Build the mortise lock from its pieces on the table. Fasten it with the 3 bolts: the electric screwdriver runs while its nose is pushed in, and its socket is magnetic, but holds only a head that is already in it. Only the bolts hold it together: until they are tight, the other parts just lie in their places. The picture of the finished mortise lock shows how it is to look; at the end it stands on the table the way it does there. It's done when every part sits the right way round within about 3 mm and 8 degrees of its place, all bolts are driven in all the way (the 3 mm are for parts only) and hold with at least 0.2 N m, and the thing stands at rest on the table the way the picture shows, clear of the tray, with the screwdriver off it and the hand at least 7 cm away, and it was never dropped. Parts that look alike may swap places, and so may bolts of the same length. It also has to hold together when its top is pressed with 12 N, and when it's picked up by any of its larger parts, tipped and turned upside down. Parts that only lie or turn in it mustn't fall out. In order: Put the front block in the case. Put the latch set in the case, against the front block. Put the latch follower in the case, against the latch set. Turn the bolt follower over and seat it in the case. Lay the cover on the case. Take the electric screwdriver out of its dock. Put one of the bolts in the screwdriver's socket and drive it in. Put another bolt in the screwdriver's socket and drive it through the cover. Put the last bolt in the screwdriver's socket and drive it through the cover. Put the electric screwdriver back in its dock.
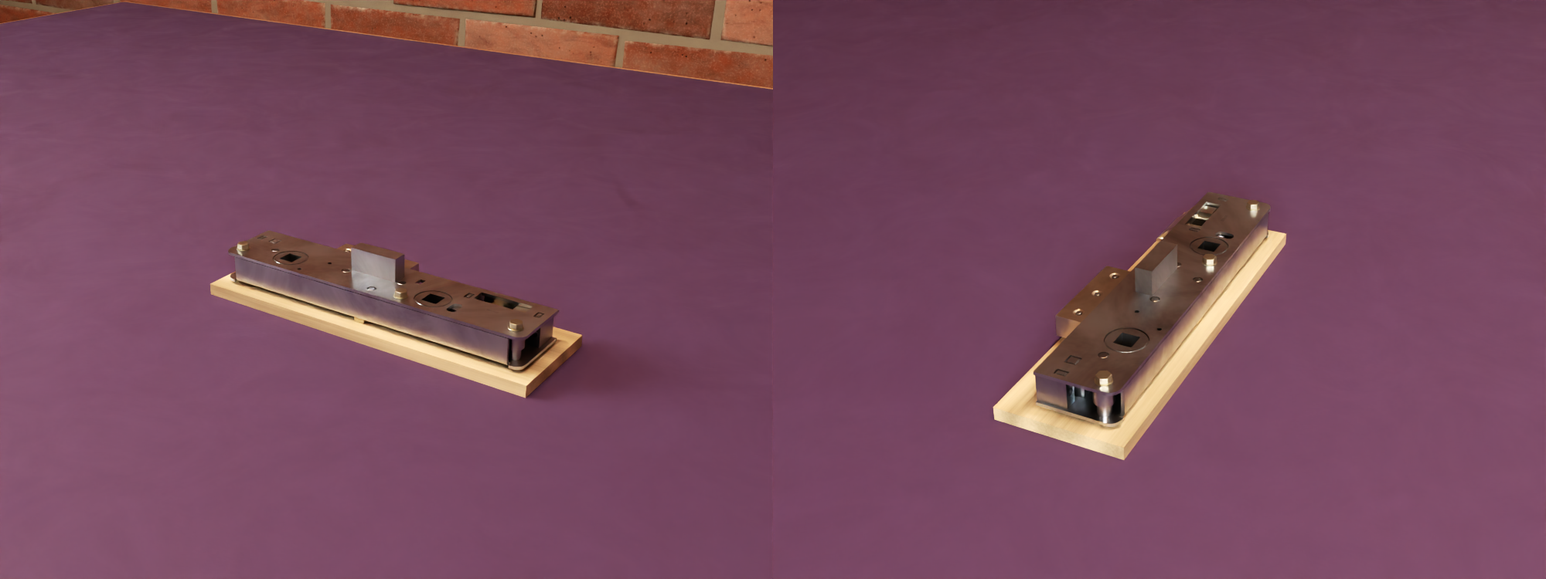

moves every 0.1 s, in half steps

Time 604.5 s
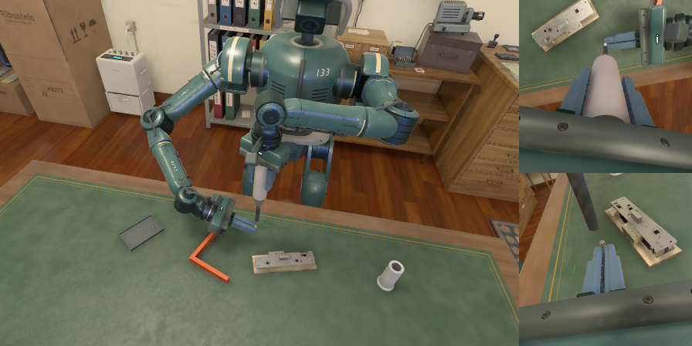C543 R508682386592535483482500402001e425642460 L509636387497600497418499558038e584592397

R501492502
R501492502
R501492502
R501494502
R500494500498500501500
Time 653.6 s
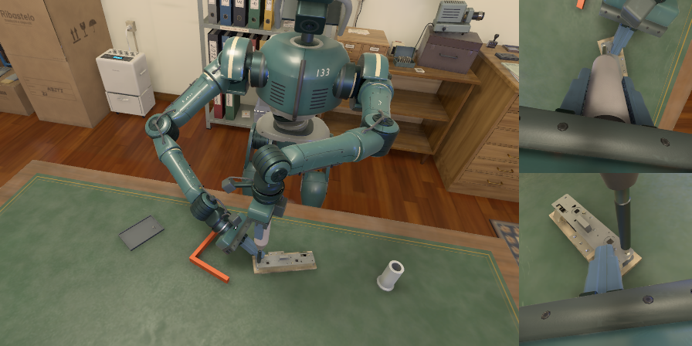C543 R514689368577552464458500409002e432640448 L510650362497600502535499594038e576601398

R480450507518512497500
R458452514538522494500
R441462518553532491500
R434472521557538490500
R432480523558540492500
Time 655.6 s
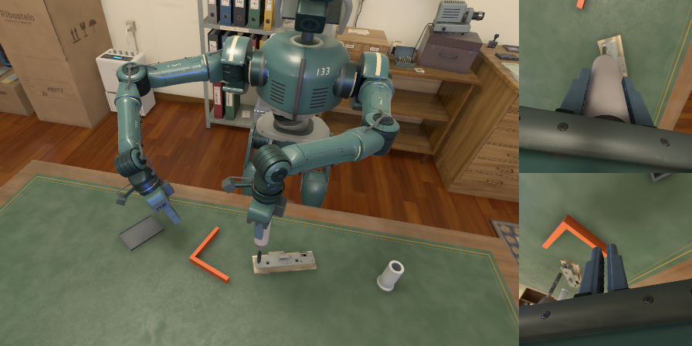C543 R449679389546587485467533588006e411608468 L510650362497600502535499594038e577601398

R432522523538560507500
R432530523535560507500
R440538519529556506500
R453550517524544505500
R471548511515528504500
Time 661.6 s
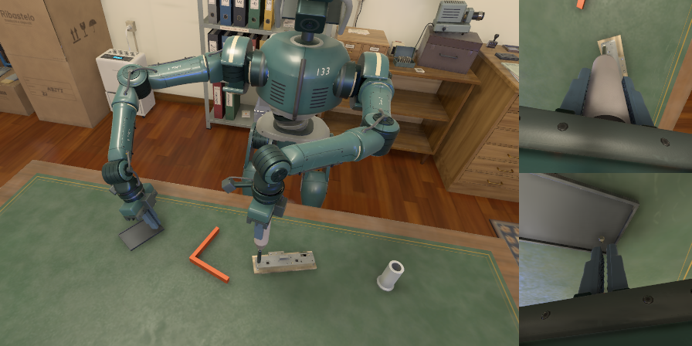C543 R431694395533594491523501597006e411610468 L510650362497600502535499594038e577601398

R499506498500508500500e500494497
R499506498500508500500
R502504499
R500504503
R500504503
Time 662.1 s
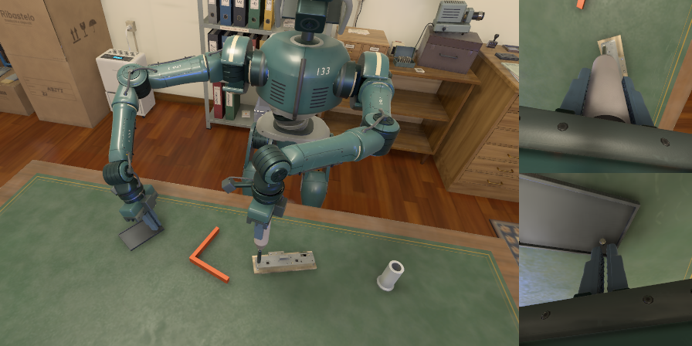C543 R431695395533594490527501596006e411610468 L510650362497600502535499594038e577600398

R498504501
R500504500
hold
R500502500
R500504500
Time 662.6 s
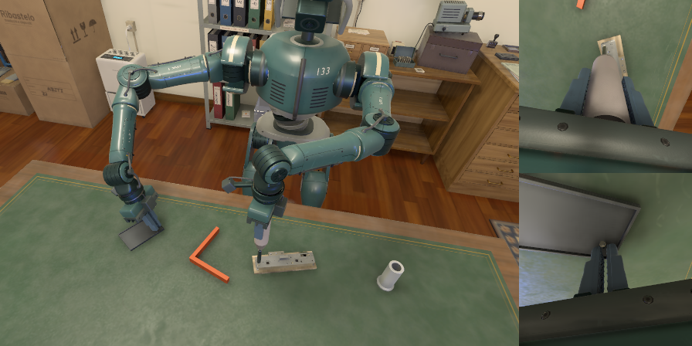C543 R431696395533594490527501596006e411610467 L510650362497600502535499594038e577600398

R500504500
R500504500
hold
R500500500
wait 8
R500500500500500500504
R500500500500500500504
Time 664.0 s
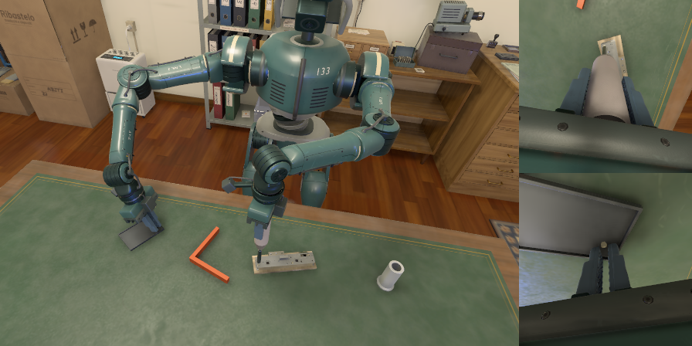C543 R431696395533594490527501596010e412610467 L510650362497600502535499594038e577600398

hold
R500500503500500500497
hold
hold
R500500500500500500495
hold
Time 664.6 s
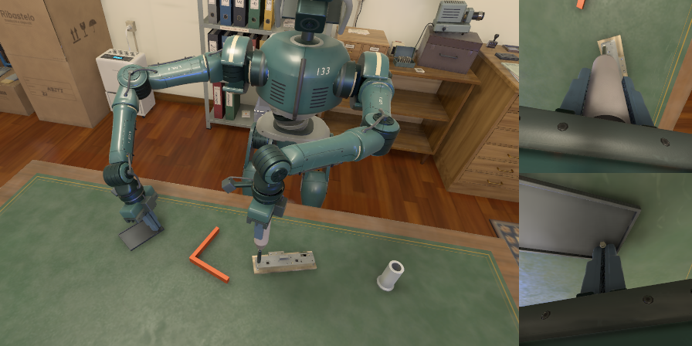C543 R431696395533594490527501596002e411610467 L510650362497600502535499594038e577600398

hold
hold
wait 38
R500498500 L500496500
R503492500 L501492502
R504480499 L501484502
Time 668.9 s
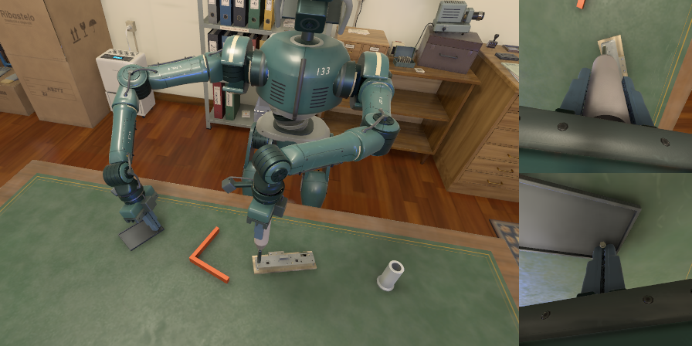C543 R431696395533594490527501596001e411610467 L510650362497600502535499594038e577600398

R510464500497492500500 L504472505500496500500
R523452501492480499500 L509462508500490500500
R549452499485462496500 L519456516500478500500
R568460497476446495500 L528454521500468500500
R578472495472438493500 L532460526500460500500
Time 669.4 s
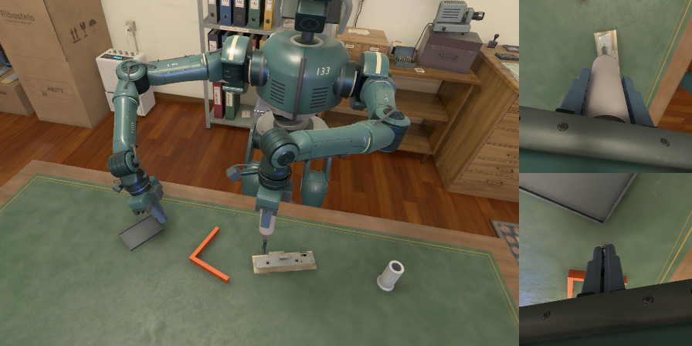C543 R440685395537592489502511599001e410608470 L514641365497600502521499598038e582596397

R579480496471436494500 L533464528499458498500
R582488497469436495500 L534468530500456497500
R582492497468438494500 L535470531500456500500
R581492495465440493500 L535474531500456500500
R579492496464440494500 L535478531500456500500
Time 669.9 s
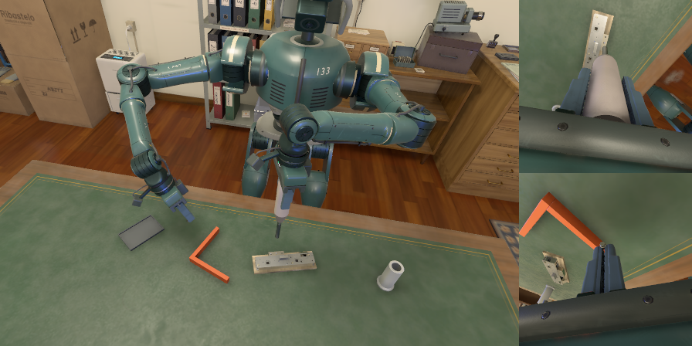C543 R462682393548587488450539578001e412610467 L523633373497600500481500598038e595592396

R578494495464442494500e509506478 L532480534502456499500
R578498495462442496500 L531480532500456500500
R578498495459442495500 L534482532500456500500
R578500495459444495500 L535486531500456500500
R578498495459446495500 L534492532500456500500
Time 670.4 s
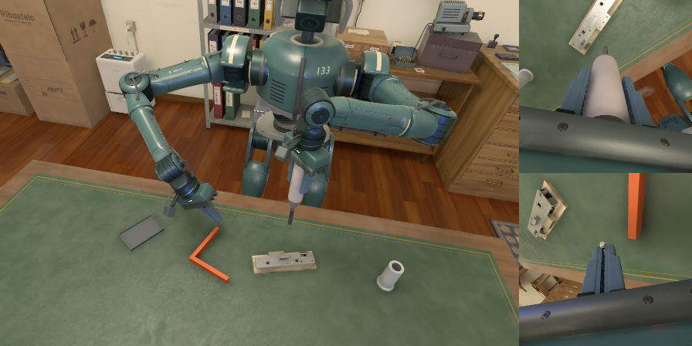C543 R483681392559580487424560525001e415613461 L532629381497600498444500583038e605590397

R579498496458446496500 L534498532500456500500
R582498497455446496500 L533508531500458500500
R582500497454448494500 L530518527500462500500
R578502495452448496500 L519526519501476502500
R578502495450450497500 L510524510501488502500
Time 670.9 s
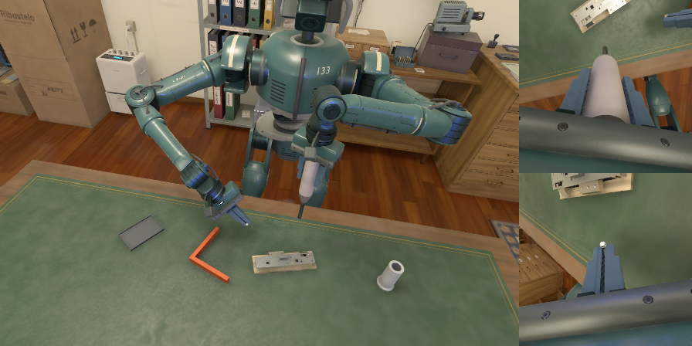C543 R504681390568572486429559462001e420620453 L540633389497600497420500559038e615591398

R578502495450452497500e528524467 L504518502
R578502495450452497500 L502510499
R577500493448454496500 L500504500
R578500495448454496500
R579502496446456497500
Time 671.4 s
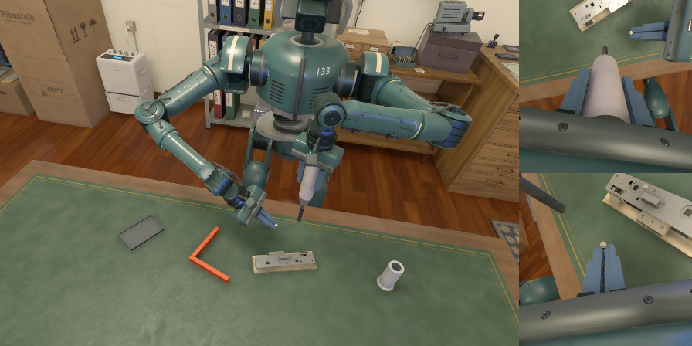C543 R525681389576564486458531415001e428628445 L540636389497600497418499558038e616593398

R576502496448460496500
R560502498458468496500
R542502499469476498500
R523500501483488500500
hold
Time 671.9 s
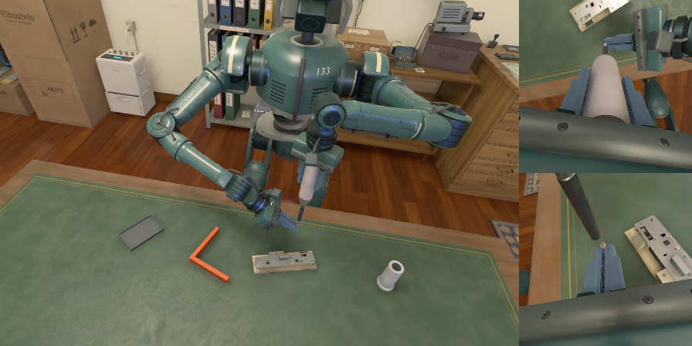C543 R539682388580558486483500402001e436635441 L540636389497600497419499558038e615593398

hold
hold
hold
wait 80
R498498501
R500494503
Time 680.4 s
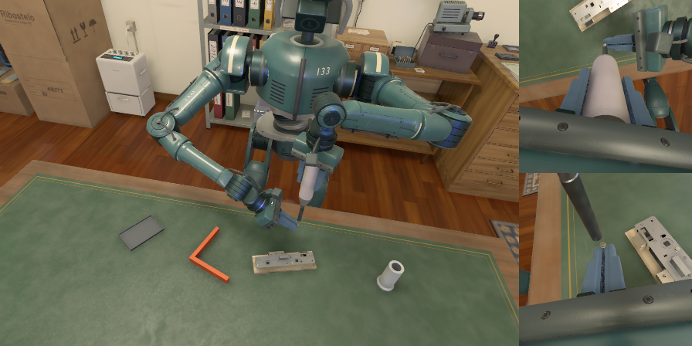C543 R539681389580558486482500402001e436634441 L540636389497600497419499558038e615593398

R500492503
R501492502
R500494500
R500494500
R500492503
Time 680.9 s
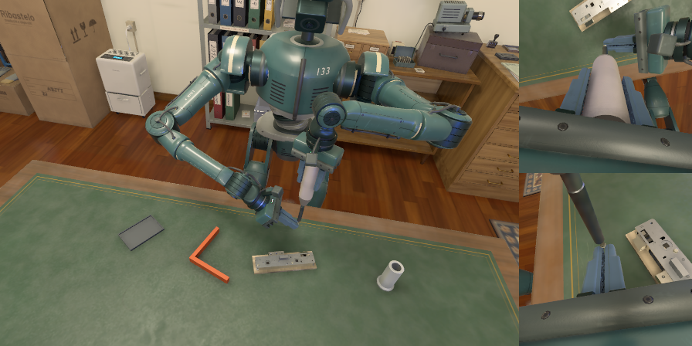C543 R539680389580558486482500402001e435633441 L540636389497600497419499558038e615593398

R500490503
R498492501
R498494501
R500494500
R500496500
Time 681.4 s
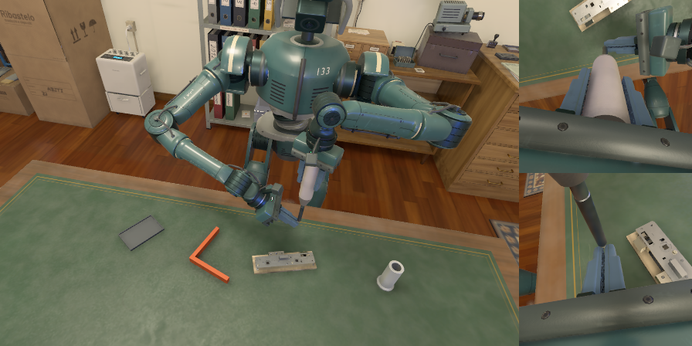C543 R539678389580558485482500402001e435632441 L540636389497600497419499558038e615593398

R501496502
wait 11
R500498500
hold
R502498499
hold
R501498502
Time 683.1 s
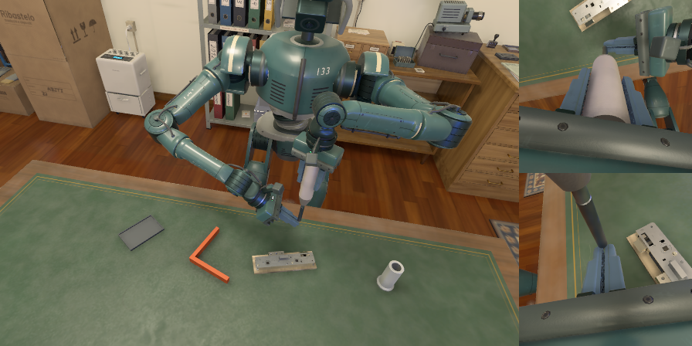C543 R539677389580558486482500402001e435632440 L540636389497600497419499558038e615593398

hold
R500498503
R498498501
R497498500
R499498498
R500500497
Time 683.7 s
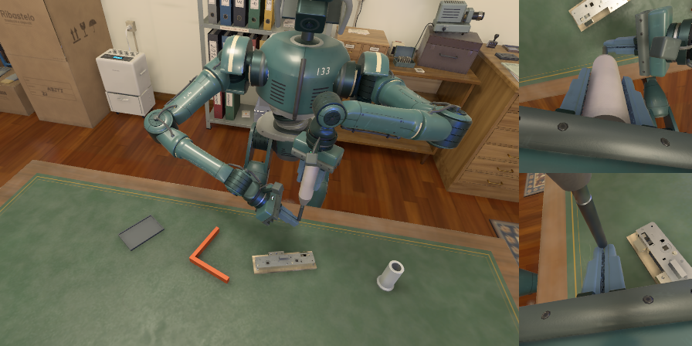C543 R539677389580558486483500402001e435632441 L540636389497600498419499558038e616593398

R503500498
hold
R501498502
R501498504
hold
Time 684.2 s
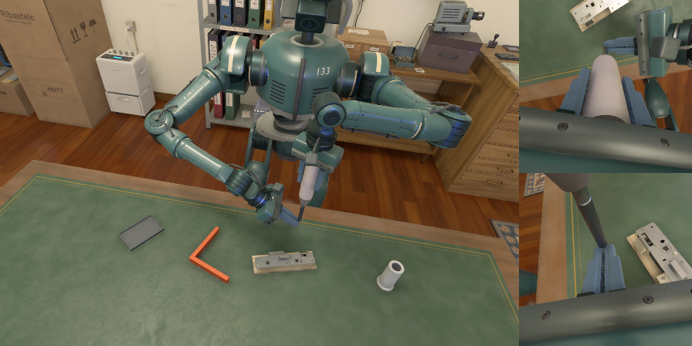C543 R539677389580558486482500402001e435632440 L540636389497600498419499558038e615593398

R498500501
R497500500
R496500498
hold
L500498500500504500500
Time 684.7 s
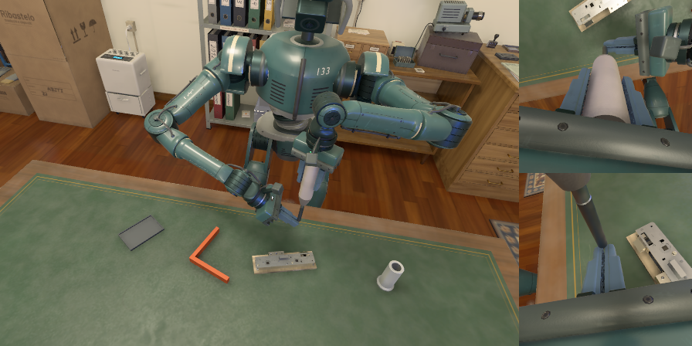C543 R539677389580558486483500402001e435632441 L540636389497600497419499558038e616593398

R500498500 L500498500500520500500
L500498500500534500500
L500498500500538500500
R501498502 L500498500500538500500
R501498502 L500498500500540500500
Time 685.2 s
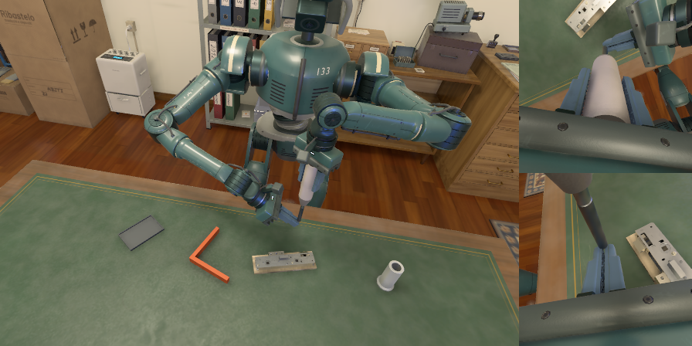C543 R539677389580558486482500402001e435632441 L540636389496600498437499578038e616594398

L500498500500540500500
R500498500 L500498500500540500500
L500498500499540498500
L498498501499540498500
L499498498500538500500
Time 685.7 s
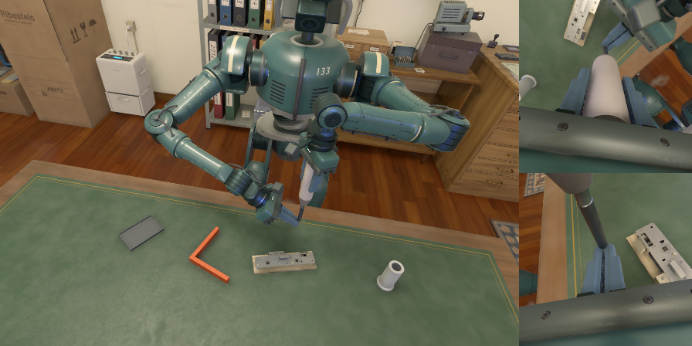C543 R539677389580558486482500402001e435632440 L540636389496600500469499595038e615595398

L499498498500538500500
L500498500500540500500
L498498501500540500500
L500498500500540500500
L500498500500540500500
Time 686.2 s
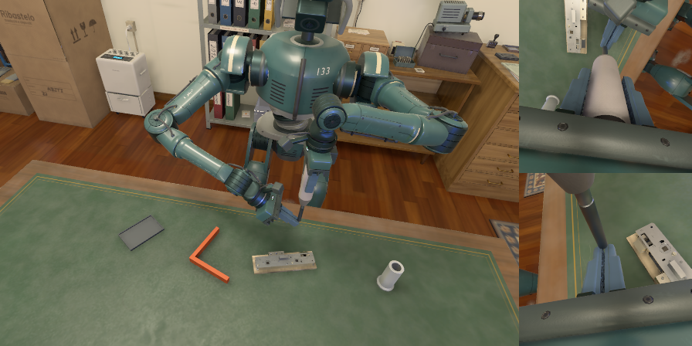C543 R539677389580558486482500402001e435632441 L540636389496600501505499600038e614596397

L500498500500540500500
L500498500499538498500
L500498500499534498500
L500498500500520500500
hold
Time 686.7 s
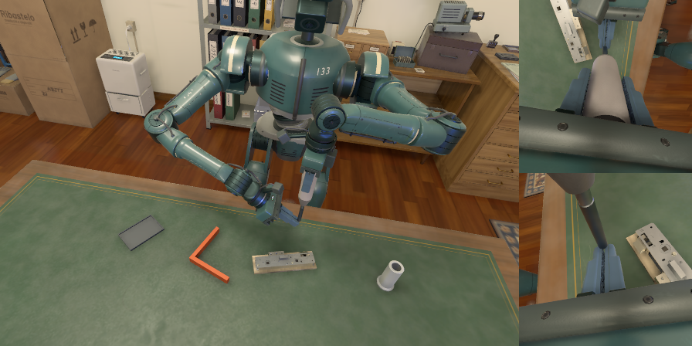C543 R539677389580558485482500402001e435632441 L540636389497600502535499594038e614597397

hold
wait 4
R500500500500500500515
R501500502500500500507
hold
hold
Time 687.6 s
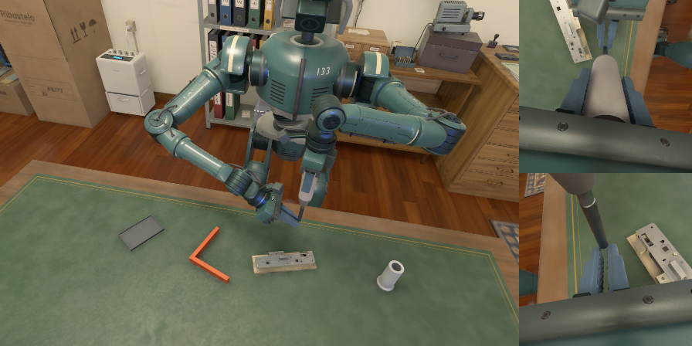C543 R539677389580558486482500402007e435632441 L540636389497600503535499594038e614597397

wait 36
R497500500 L500496500
R491500502 L500488500
R483500500500500500493 L504480495
R472500493500500503500 L511480477
R473502477 L522488456
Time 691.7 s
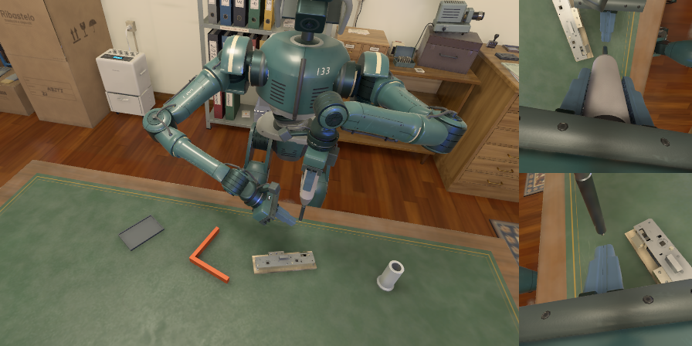C543 R536677389580559486483500402000e433632442 L540634387497600502535499594038e614596397

R494506452501500504500 L531508437
R519512431502500506500 L538530430499500498500
R535516420502500509500 L536548431
R536524424500500507500 L529554441
R527534445501500504500 L519554461
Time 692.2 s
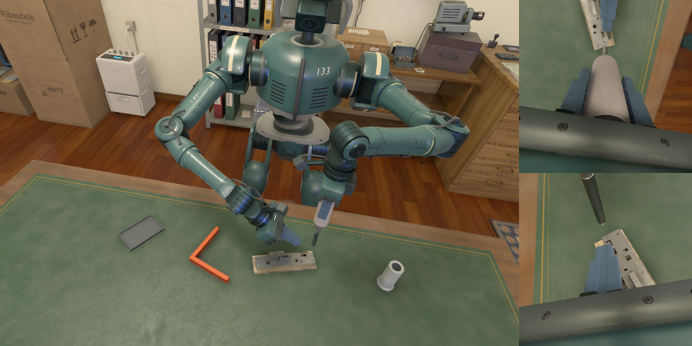C543 R540681372577563487483500401000e446633433 L549642370497600502535499594038e618601398

R516538468 L510546480498500501500
R505532486 L502532493
R499520496 L499516498
L498504501
hold
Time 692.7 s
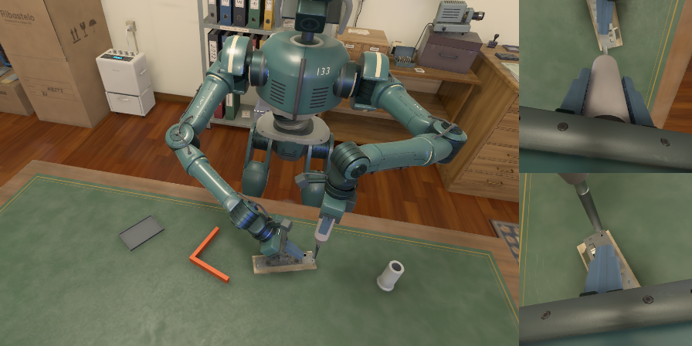C543 R542687368576563487483500401000e452637431 L550650367497600502535499594038e619604398

R501500502 L500498500
hold
hold
R500500500
hold
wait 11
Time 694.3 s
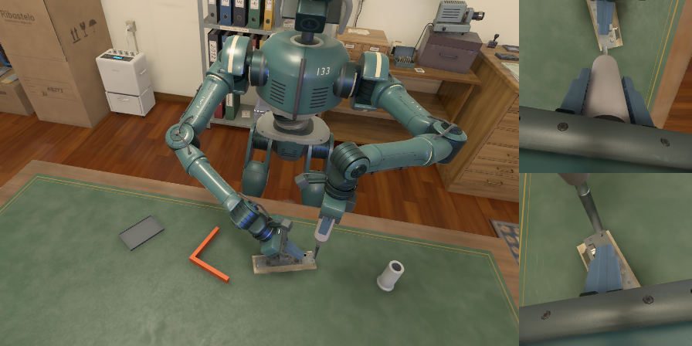C543 R542687368576564487483500402000e452637431 L550650367497600502535499594038e619605398

hold
hold
hold
hold
hold
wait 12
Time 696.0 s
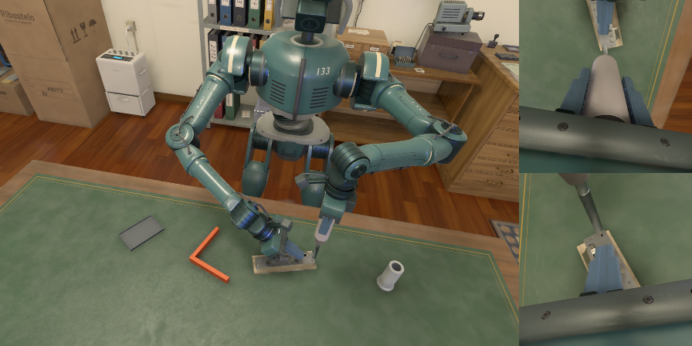C543 R542687368576564487483500402000e452637431 L550650367497600502535499594038e619605398

hold
hold
hold
hold
hold
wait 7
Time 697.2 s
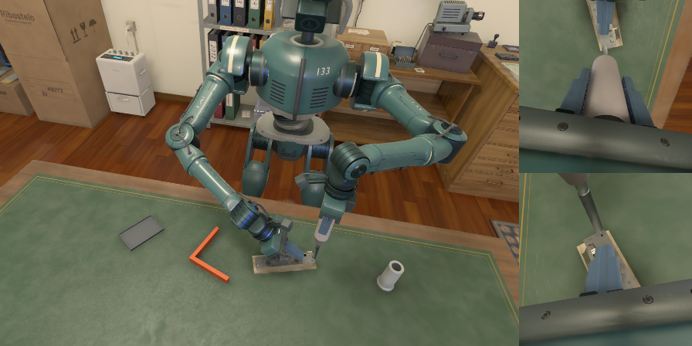C543 R542687368576564487483500402000e452637431 L550650367497600502535499594038e619605398

hold
hold
hold
hold
hold
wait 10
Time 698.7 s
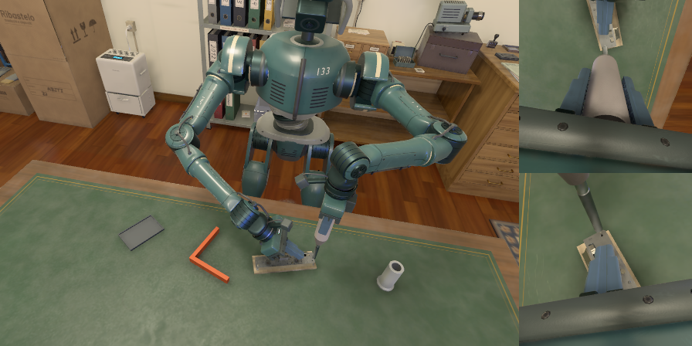C543 R542687368576564487483500402000e452637431 L550650367497600502535499594038e619605398

hold
hold
hold
hold
hold
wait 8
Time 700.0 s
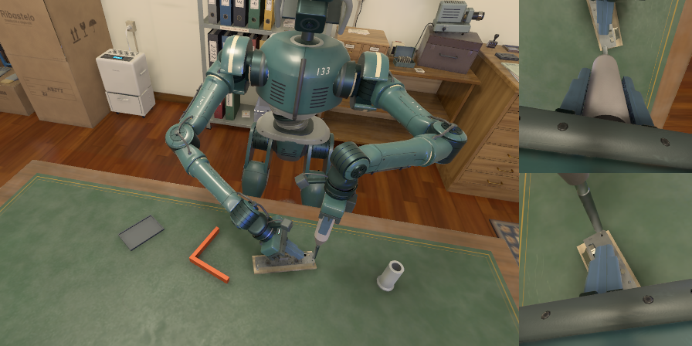C543 R542687368576564487483500402000e452637431 L550650367497600502535499594038e619605398

hold
hold
hold
hold
hold
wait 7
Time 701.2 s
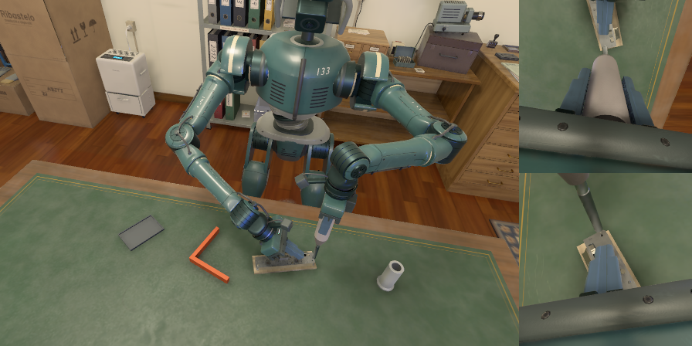C543 R542687368576564487483500402000e452637431 L550650367497600502535499594038e619605398

hold
hold
R500502500
R500504500
R500506500
R500508500
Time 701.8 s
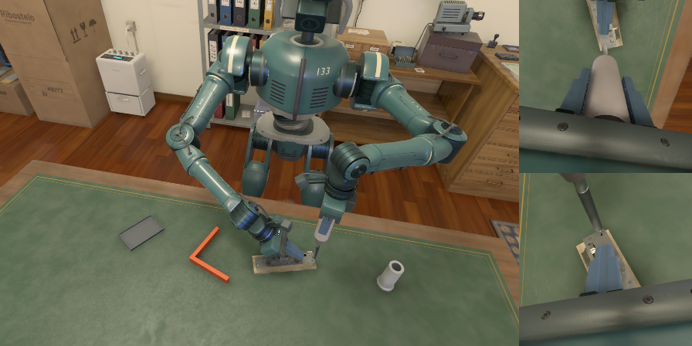C543 R542688368576564487483500402000e452637431 L550650367497600502535499594038e619605398

R500508500
R500506500
R500506500
R500508500
R500508500
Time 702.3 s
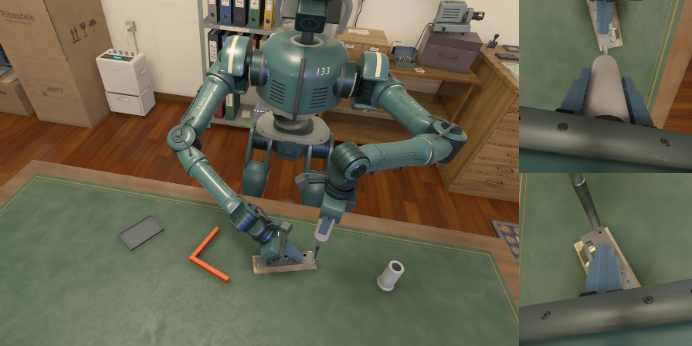C543 R542690367576563487483500402000e453638431 L550650367497600502535499594038e619605398

R500510503
hold
hold
hold
hold
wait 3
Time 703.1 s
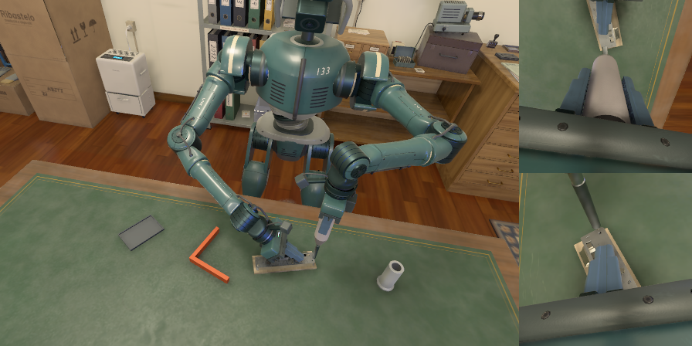C543 R542690367577563486483500402000e453639431 L550650367497600502535500594038e619605398

Re504512505
hold
hold
hold
hold
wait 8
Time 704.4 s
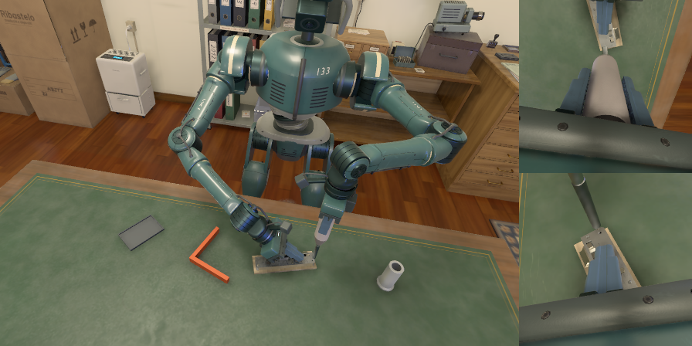C543 R542690367577563486483500402000e453640432 L550650367497600502535500594038e619605398

hold
hold
hold
hold
hold
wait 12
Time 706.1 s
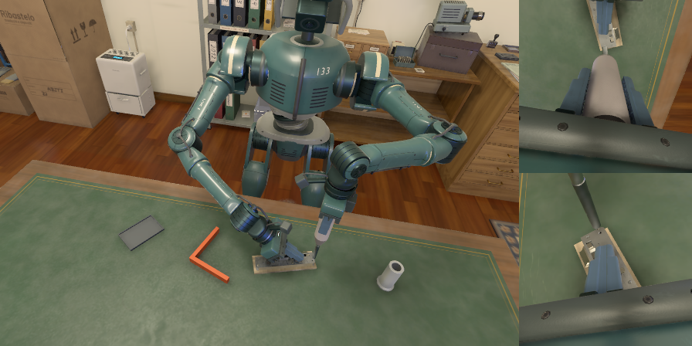C543 R542690367577563486483500402000e453640432 L550650367497600502535500594038e619605398

hold
hold
hold
hold
hold
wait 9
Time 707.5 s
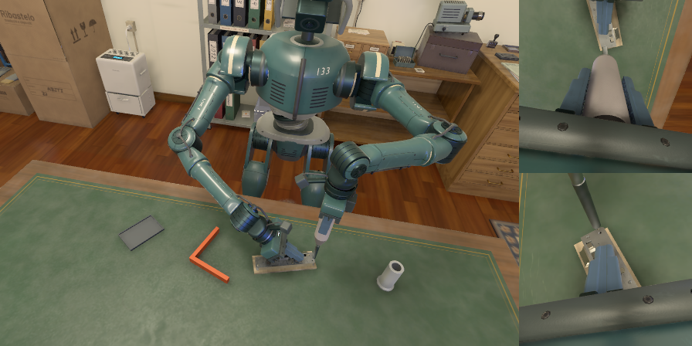C543 R542690367577563486483500402000e453640432 L550650367497600502535500594038e619605398

hold
hold
hold
hold
hold
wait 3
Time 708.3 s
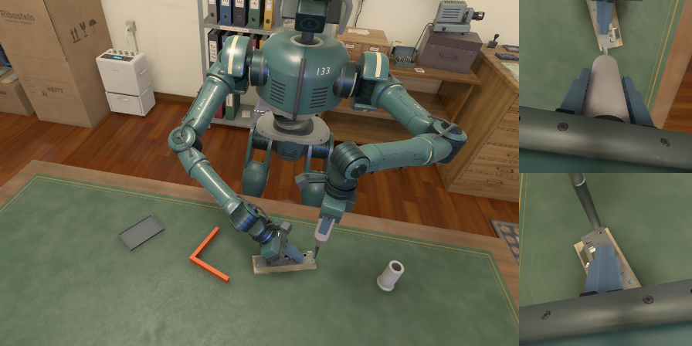C543 R542690367577563486483500402000e453640432 L550650367497600502535500594038e619605398

hold
hold
hold
hold
hold
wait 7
